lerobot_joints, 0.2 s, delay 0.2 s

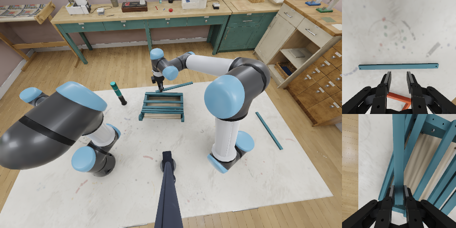R joints 30 22 92 114 90 108, 530 3 158, 0 1 -100, -98 -21 0, 18. L joints -58 -17 139 122 90 -32, 338 609 125, 0 0 -100, -44 90 0, 34. Camera -94 -7 847, 49 -6 -87, -11 -99 0
{"right_j1.pos": 29.7, "right_j2.pos": 22.1, "right_j3.pos": 91.9, "right_j4.pos": 114.0, "right_j5.pos": 89.7, "right_j6.pos": 107.8, "right_grip.pos": 21, "left_j1.pos": -57.7, "left_j2.pos": -17.4, "left_j3.pos": 138.7, "left_j4.pos": 121.5, "left_j5.pos": 89.9, "left_j6.pos": -31.9, "left_grip.pos": 40}

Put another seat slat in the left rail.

{"right_j1.pos": 35.9, "right_j2.pos": 28.4, "right_j3.pos": 82.4, "right_j4.pos": 111.3, "right_j5.pos": 89.4, "right_j6.pos": 131.4, "right_grip.pos": 0, "left_j1.pos": -57.8, "left_j2.pos": -17.4, "left_j3.pos": 138.7, "left_j4.pos": 121.5, "left_j5.pos": 89.8, "left_j6.pos": -32.0, "left_grip.pos": 41}
